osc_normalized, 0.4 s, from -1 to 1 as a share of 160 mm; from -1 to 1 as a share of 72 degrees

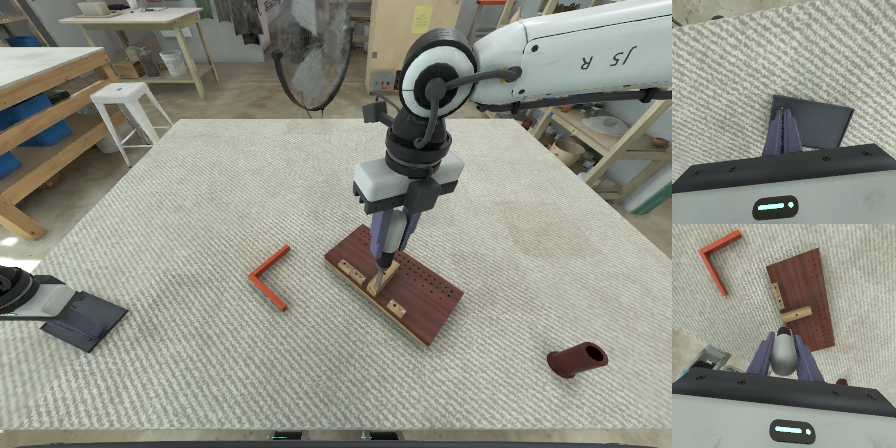R 396 -90 222, 0 0 -100, 34 -94 0, 34. L 322 528 15, 0 0 -100, 1 100 0, 2. Base. Head 0 48. Camera 149 0 551, 67 0 -74, 0 -100 0

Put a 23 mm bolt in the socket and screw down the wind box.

[0.001, 0.005, -0.032, 0.000, 0.000, 0.000, 0.99, 0.000, 0.000, 0.000, 0.000, 0.000, 0.000, 1.00, 0.000, 0.000, 0.000, 0.000, 0.000]
